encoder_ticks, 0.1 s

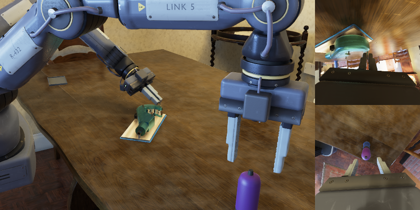R joints 50 37 -8 32 -7 94 -87, 362 -707 240, 0 -1 -100, 50 -86 0, 58. L joints 1 61 10 82 58 28 43, 615 -37 62, 31 -78 -55, 95 22 23, 6. Torso joints 456. Base. Camera -16 -1023 511, 50 78 -37, 84 -54 1
2619,2475,1959,2417,1973,3112,1055,58,2063,2741,2158,2980,2708,2366,2542,6,456,0,0,2048

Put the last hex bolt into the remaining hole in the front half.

2619,2474,1959,2417,1973,3112,1055,58,2063,2740,2156,2985,2706,2366,2544,0,456,0,0,2048
